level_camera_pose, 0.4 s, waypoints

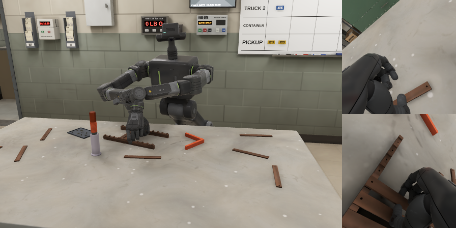R -175 603 1480, -21 98 5, 87 21 -45, 7, tips 17 31 106, 18 61 108, 7 45 63, -10 43 56, -22 42 51. L -183 543 1246, 0 100 1, 7 -1 100, 17, tips 17 -24 107, 17 -70 108, 6 -43 74, -10 -40 66, -22 -39 59. Base. Camera 618, 0 31 95, 100 1 0
R456651620479598505587521455007t500500500i500500500m500500500r500500500l500500500 L454636561500600501507499600017t500500500i500500500m500500500r500500500l500500500 B500500500

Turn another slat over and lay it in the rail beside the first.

R457652620482598506587519455000t499503499i501493497r500500499 L454636561500600501507499600018t500500501l500500499
